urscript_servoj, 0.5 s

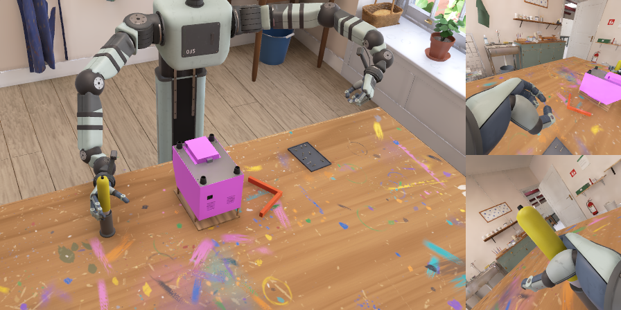R joints 79 48 31 60 -52 39 20, 666 -438 143, 90 43 0, 43 -90 8, 73, tips 13 -2 104, 18 87 105, 3 81 105, -10 81 102. L joints 116 66 59 63 37 -60 -54, 549 376 287, -16 -77 -62, -98 21 0, 4, tips 15 -27 90, 15 -51 91, 5 -36 62, -9 -34 55. Torso joints 710. Base. Camera 1753 -579 1218, -71 32 -63, 37 93 7
servoj([1.3828, 0.8324, 0.5491, 1.0559, -0.9092, 0.6888, 0.3505]) # right
rq_move(24) # right
set_thumb([0.013, -0.002, 0.104]) # right
set_index([0.018, 0.087, 0.105]) # right
set_middle([0.003, 0.081, 0.105]) # right
set_ring([-0.010, 0.081, 0.102]) # right
servoj([2.0247, 1.1446, 1.0223, 1.0961, 0.6391, -1.0513, -0.9442]) # left
rq_move(243) # left
set_thumb([0.015, -0.027, 0.090]) # left
set_index([0.015, -0.051, 0.091]) # left
set_middle([0.005, -0.036, 0.062]) # left
set_ring([-0.009, -0.034, 0.055]) # left
set_torso([0.710])
set_base([0.000, 0.000, 0.0000])

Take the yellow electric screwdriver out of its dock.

servoj([1.4497, 0.8745, 0.5698, 1.1373, -0.7993, 0.6409, 0.3681]) # right
rq_move(28) # right
set_index([0.017, 0.084, 0.105]) # right
servoj([2.0273, 1.1434, 1.0213, 1.0950, 0.6410, -1.0522, -0.9441]) # left
rq_move(245) # left
set_index([0.015, -0.051, 0.092]) # left
set_base([0.000, 0.000, -0.0003])
